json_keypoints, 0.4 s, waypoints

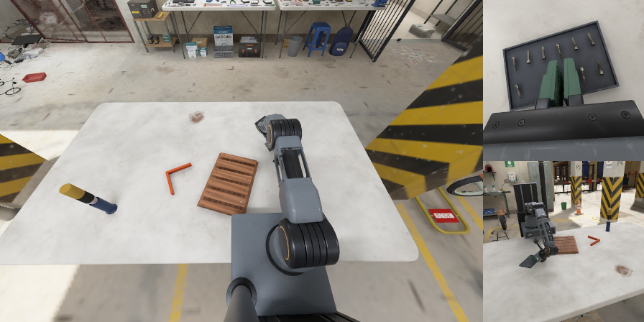R 519 -77 26, -62 -57 -55, -68 74 0, 6. Base. Camera 10 164 733, 55 -2 -83, -3 -100 0
{"arm": {"points": [592.9, -8.9, 91.4, 527.7, -86.6, 25.9, 509.9, -67.2, 25.9]}, "base": [0.0, 0.0, 0.000]}

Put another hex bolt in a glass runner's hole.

{"arm": {"points": [592.5, -8.3, 98.5, 525.6, -83.7, 32.6, 512.0, -69.0, 32.6]}}
